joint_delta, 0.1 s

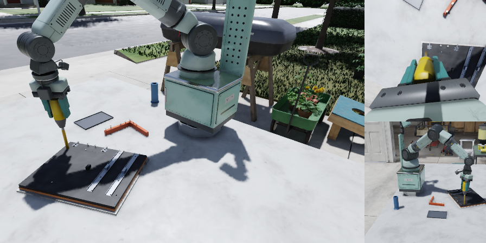R joints 37 50 22 90 -31 51 -39, 481 -253 165, -10 -8 -99, -62 78 0, 40. Camera 778 489 527, -70 -53 -48, -61 79 3

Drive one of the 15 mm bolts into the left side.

R499503497499501499505490
